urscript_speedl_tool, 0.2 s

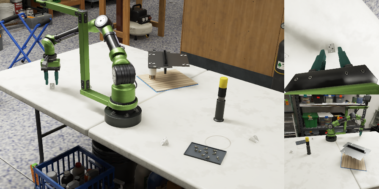R -450 820 1856, 0 100 -1, -99 0 -10, 40. Camera 1618, 1 43 90, 100 -3 0

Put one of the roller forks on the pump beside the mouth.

speedl(in_tool([-0.003, -0.004, 0.060, 0.00, 0.00, 0.00]), a=5)
rq_move(148)
